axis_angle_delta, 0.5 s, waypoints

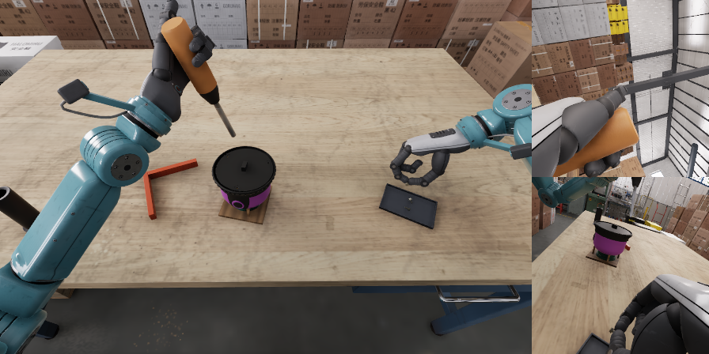R 535 -298 64, -33 23 -91, 41 91 8, 0, tips 18 39 106, 19 52 107, 6 43 69. L 564 66 360, 10 -82 56, -100 -9 5, 0, tips 65 -96 78, 21 -32 84, 5 -30 73. Base. Head 0 50. Camera 187 0 501, 64 0 -77, 0 -100 0

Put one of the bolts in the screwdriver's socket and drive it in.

right position: 4.6 12.3 3.0; rotation: 0.63 0.56 -0.54 28.3; thumb: 0.0 0.1 -0.1; index: 0.0 -0.2 -0.1; middle: 0.0 0.0 0.0
left position: -0.3 -2.4 -2.3; rotation: -0.85 -0.50 -0.13 12.4; thumb: 0.0 0.1 0.1; index: 0.1 0.1 -1.1; middle: 0.1 -0.2 -1.0
